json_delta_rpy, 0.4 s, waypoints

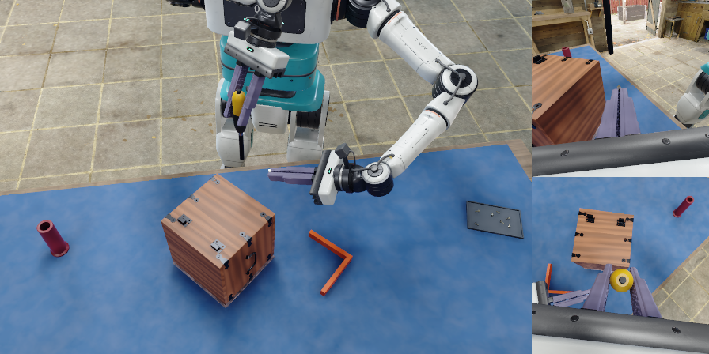R 448 -7 390, 39 -25 -89, -54 -84 0, 30. L 439 79 197, -17 -92 -34, -98 15 10, 2. Base. Camera 1166 181 1091, -62 -11 -78, -17 98 1

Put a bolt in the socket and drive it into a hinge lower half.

{"right": {"position": {"x": -0.5, "y": -0.1, "z": 0.7}, "grip": 0.00}, "left": {"position": {"x": 3.2, "y": -60.7, "z": 17.8}, "rotation": {"roll": -5.4, "pitch": -4.5, "yaw": -1.3}, "grip": 0.00}, "base": {"forward": -0.2, "left": 0.0, "turn_left": 0.0}}
